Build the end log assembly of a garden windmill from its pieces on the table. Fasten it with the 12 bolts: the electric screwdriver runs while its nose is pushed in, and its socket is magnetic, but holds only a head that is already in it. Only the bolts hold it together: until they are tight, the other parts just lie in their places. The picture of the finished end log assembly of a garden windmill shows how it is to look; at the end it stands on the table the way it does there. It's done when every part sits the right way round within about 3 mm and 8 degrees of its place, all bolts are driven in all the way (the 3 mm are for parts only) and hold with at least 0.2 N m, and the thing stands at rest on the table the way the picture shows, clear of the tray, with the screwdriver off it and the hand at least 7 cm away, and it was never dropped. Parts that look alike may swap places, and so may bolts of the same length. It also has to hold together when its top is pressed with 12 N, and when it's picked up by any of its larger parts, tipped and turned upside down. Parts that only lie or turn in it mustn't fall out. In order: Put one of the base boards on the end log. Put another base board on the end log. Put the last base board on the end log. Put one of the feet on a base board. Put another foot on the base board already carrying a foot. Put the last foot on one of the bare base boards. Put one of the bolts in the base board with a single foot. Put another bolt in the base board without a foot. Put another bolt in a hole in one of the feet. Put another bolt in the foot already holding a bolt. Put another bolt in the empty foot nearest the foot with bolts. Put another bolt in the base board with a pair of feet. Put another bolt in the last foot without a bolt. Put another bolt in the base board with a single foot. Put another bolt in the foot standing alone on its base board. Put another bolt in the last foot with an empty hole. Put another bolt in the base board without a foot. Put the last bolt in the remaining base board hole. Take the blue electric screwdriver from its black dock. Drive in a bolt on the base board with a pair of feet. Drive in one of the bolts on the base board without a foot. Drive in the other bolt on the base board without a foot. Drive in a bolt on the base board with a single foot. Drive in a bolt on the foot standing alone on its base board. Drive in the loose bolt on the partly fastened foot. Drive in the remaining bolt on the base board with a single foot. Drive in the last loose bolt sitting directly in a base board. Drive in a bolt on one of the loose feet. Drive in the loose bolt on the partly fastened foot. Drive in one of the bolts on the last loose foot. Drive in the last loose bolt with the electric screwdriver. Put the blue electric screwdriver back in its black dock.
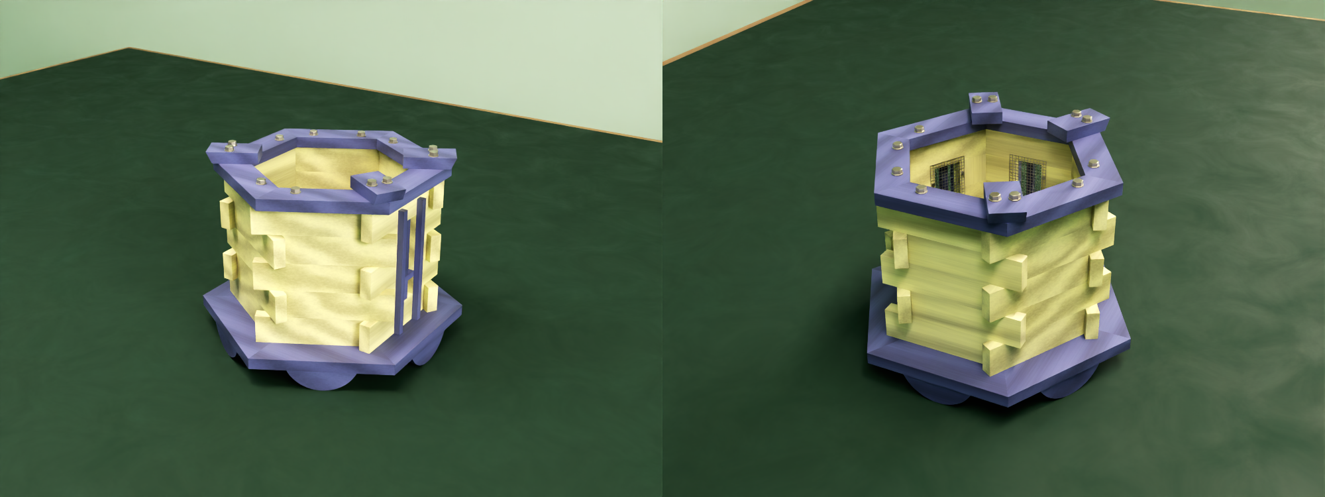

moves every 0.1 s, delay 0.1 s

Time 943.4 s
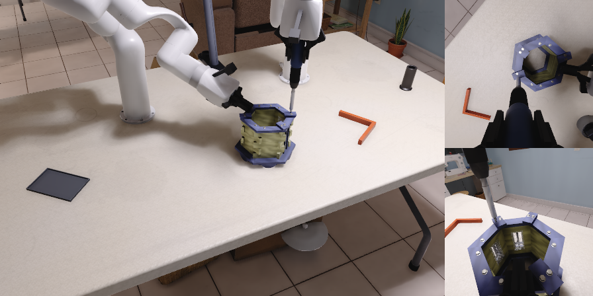C538 R518668508584535458452511413000e396574527 L549623503500600501405500531034e569565607

hold
L500500500
hold
L500501500
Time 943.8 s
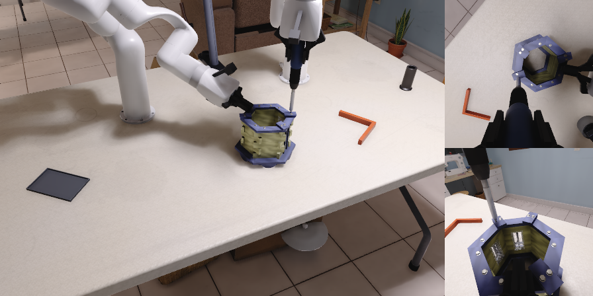C538 R518668508584535458452511413000e396574527 L549624503500600501405500531034e569565607

hold
L500501500
hold
hold
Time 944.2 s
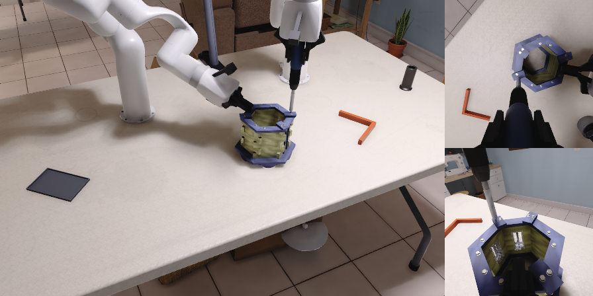C538 R518668508584535458452511413000e396574527 L549625503500600501405500531034e569565607

hold
hold
hold
hold
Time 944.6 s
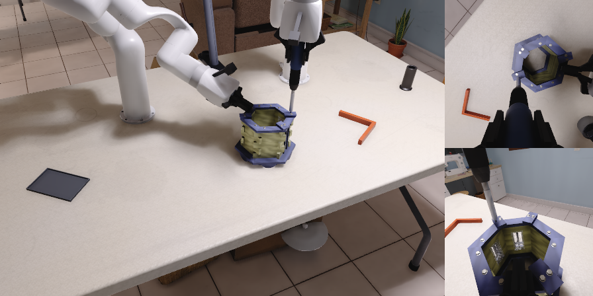C538 R518668508584535458452511413000e396574527 L549625503500600501405500531034e569565607

L500499500
L500500500
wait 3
L500501500
hold
L500500500
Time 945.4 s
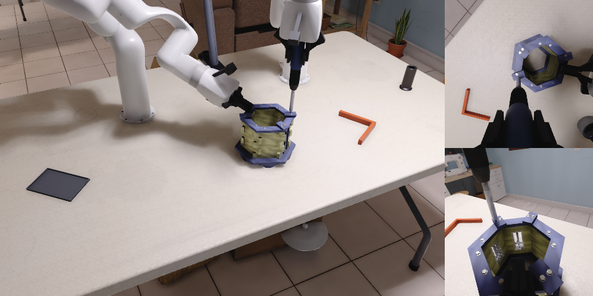C538 R518668508584535458452511413000e396574527 L549625503500600501405500531034e569565607

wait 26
L500501500
L500503500
L501504500
L501505500
L501505500
L500506500
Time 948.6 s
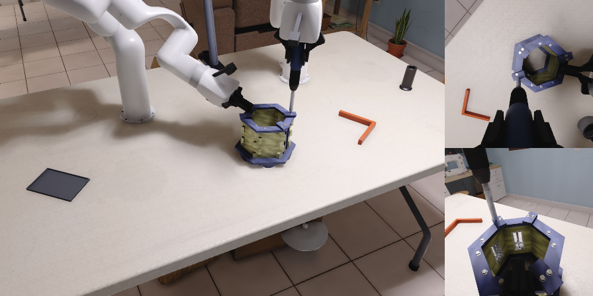C538 R518668508584535458452511413000e396574527 L549625503500600501405500532034e569565607

hold
L500506500
hold
L500506500
